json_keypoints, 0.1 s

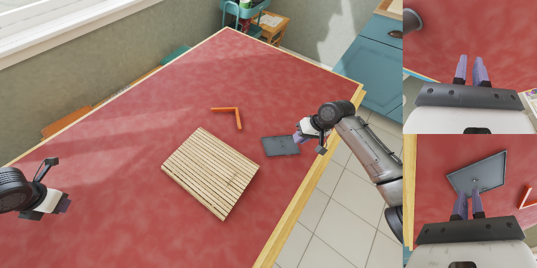R 585 -392 86, 4 19 -98, 4 98 19, 12. L 330 420 129, 0 0 -100, -15 -99 0, 16. Base. Head 0 58. Camera 229 0 682, 54 0 -84, 0 -100 0
{"right": {"points": [580.5, -415.0, 203.9, 584.6, -408.0, 83.1, 585.7, -376.5, 89.3]}, "left": {"points": [330.4, 420.1, 249.2, 327.6, 402.5, 129.2, 333.1, 437.8, 129.2]}, "base": [0.0, 0.0, 0.000], "head": [-0.004, 1.006]}

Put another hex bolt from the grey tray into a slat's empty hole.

{"right": {"points": [574.2, -441.7, 198.2, 577.3, -412.1, 80.9, 589.8, -384.8, 92.5]}, "left": {"points": [330.2, 420.1, 249.2, 327.4, 402.5, 129.1, 332.9, 437.9, 129.2]}, "base": [0.1, 0.1, 0.000], "head": [-0.007, 1.006]}
